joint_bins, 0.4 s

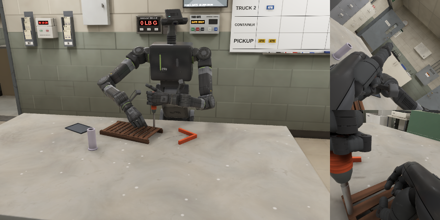R joints 56 35 -63 81 82 -33 12, 582 -60 50, -5 57 -82, 90 37 21, 6, tips 17 32 107, 18 63 108, 7 43 74, -10 41 66, -21 39 60. L joints 35 7 -24 84 103 -53 16, 494 -80 221, -42 -90 9, -90 41 -11, 0, tips 67 -94 80, 22 -38 69, 5 -32 58, -11 -30 58, -28 -40 71. Torso joints 249. Base. Camera 1990 284 618, -94 -16 -31, -16 99 -1

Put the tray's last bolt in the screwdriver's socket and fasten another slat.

128 128 128 128 128 128 128 16 128 128 128 128 128 128 128 128 128 128 128 128 128 128 128 127 128 128 129 128 128 128 0 128 128 128 128 128 128 128 128 128 128 128 128 128 128 128 128 128 128 128
